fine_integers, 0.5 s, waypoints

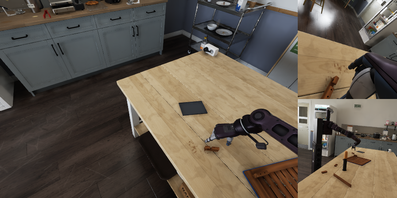R 490 -187 842, 0 0 -100, -12 99 0, 55, tips 13 -7 104, 12 85 105, 5 36 62, -8 34 55, -18 33 50. Base. Head 16 47. Camera 127 18 1432, 65 19 -73, 28 -96 0
48978,-18685,84152,-1943,31317,18,5455,1290,-657,10419,1241,8482,10518,516,3635,6205,-828,3367,5550,-1778,3305,5012,0,0,0,2858,8197

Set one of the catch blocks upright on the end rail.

49007,-18584,84162,-1943,31316,14,5456,1285,-722,10413,1249,8471,10562,517,3636,6215,-829,3374,5496,-1766,3305,5023,-493,-1823,456,2859,8197
